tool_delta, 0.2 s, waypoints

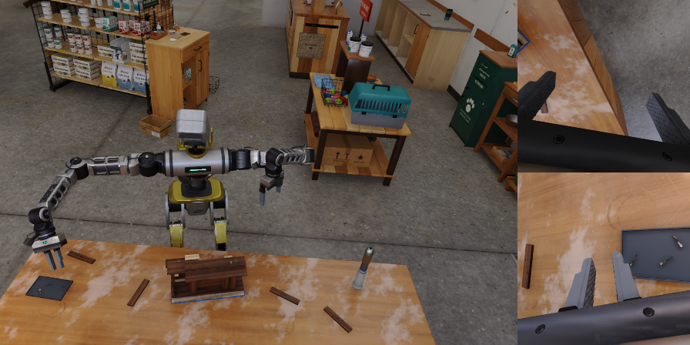R -697 1211 973, 31 83 -46, -95 30 -10, 22. L 130 1046 1278, 1 100 0, 62 -1 78, 110. Base. Camera 1346, 4 58 81, 100 -8 0

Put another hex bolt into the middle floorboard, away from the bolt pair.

R489552514500511474500 B500500500
